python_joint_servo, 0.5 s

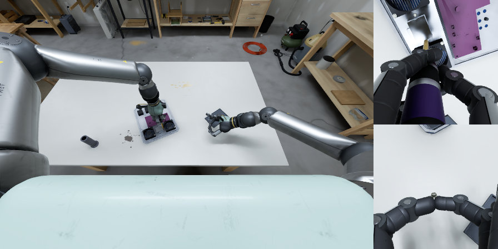R joints 36 58 -65 102 -39 6 123, 477 -134 87, 17 72 -67, 98 -16 8, 0, tips 0 -9 129, 23 84 143, 0 5 131, -23 79 145. L joints 97 30 -121 101 -59 -2 -20, 523 153 135, 7 -3 -100, 100 0 7, 24, tips 0 8 144, 23 -2 147, 0 -33 146, -23 10 140. Torso joints 800. Base. Head 0 60. Camera 121 -1 749, 50 0 -87, 0 -100 0
right.servo_j([0.627, 1.004, -1.130, 1.784, -0.683, 0.101, 2.144])
right.gripper.move(0.000)
right.move_thumb(0.000, -0.009, 0.129)
right.move_index(0.023, 0.084, 0.143)
right.move_middle(0.000, 0.005, 0.131)
right.move_ring(-0.023, 0.079, 0.145)
left.servo_j([1.698, 0.518, -2.116, 1.763, -1.024, -0.033, -0.357])
left.gripper.move(0.024)
left.move_thumb(0.000, 0.008, 0.144)
left.move_index(0.023, -0.002, 0.147)
left.move_middle(0.000, -0.033, 0.146)
left.move_ring(-0.023, 0.010, 0.140)
torso.move(0.800)
base.move(0.000, 0.000, 0.000)
head.move(-0.002, 1.049)

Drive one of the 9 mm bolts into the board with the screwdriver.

right.servo_j([0.332, 0.786, -1.025, 1.426, -0.244, 0.664, 2.083])
right.gripper.move(0.001)
right.move_thumb(0.000, -0.003, 0.124)
right.move_index(0.023, 0.089, 0.140)
right.move_middle(0.000, 0.000, 0.129)
left.servo_j([1.695, 0.516, -2.118, 1.760, -1.023, -0.036, -0.358])
left.gripper.move(0.009)
left.move_thumb(0.000, -0.009, 0.135)
left.move_index(0.023, -0.001, 0.146)
left.move_middle(0.000, -0.006, 0.138)
left.move_ring(-0.023, 0.011, 0.140)
